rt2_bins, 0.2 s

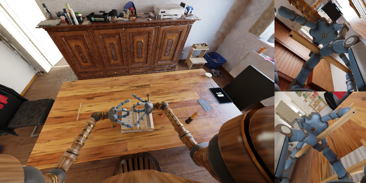R 519 -31 215, 5 100 -1, -1 -1 -100, 24, tips 0 -22 163, 146 0 158, 0 22 163, -146 0 158. L 486 3 216, 0 -100 0, -1 0 -100, 7, tips 0 13 162, 121 0 175, 0 -14 162, -121 0 175. Base. Camera 109 -11 987, 61 -9 -79, -14 -99 0

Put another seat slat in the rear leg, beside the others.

0 127 139 128 128 130 116 223 128 128 128 128 128 128 128 128 128 128 128 128 128 128 128 128 128 128 255 128 128 128 128 128 128 128 128 128 128 128 128 128 128 128
